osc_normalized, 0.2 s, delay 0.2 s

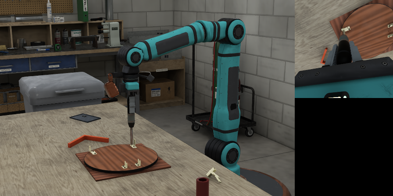R 571 79 181, 1 0 -100, 17 98 0, 31. Camera 1220 1724 644, -39 -89 -23, -91 41 -2

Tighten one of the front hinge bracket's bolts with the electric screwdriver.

[0.001, 0.004, -0.005, 0.000, 0.000, 0.000, 1.00]
